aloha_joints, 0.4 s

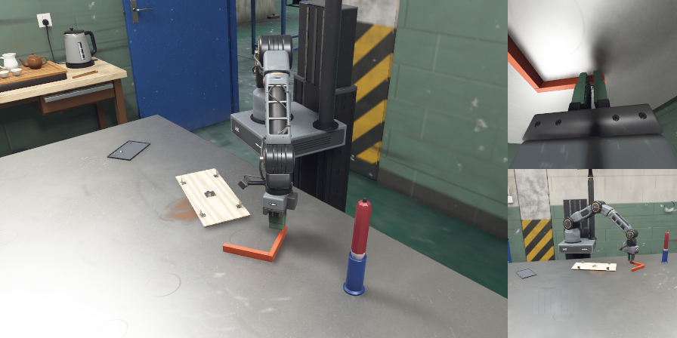R joints -62 58 72 0 50 -71, 326 497 801, 0 -1 -100, -72 -69 0, 9. Torso joints 480. Base. Camera 825 1337 1477, -40 -79 -47, -89 46 -2
[-1.081, 1.012, 1.262, -0.005, 0.869, -1.246, 0.09, 0.480, 0.000, 0.000, 0.000]

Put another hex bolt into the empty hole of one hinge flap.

[-1.081, 1.012, 1.263, -0.006, 0.868, -1.246, 0.06, 0.480, 0.000, 0.000, 0.000]
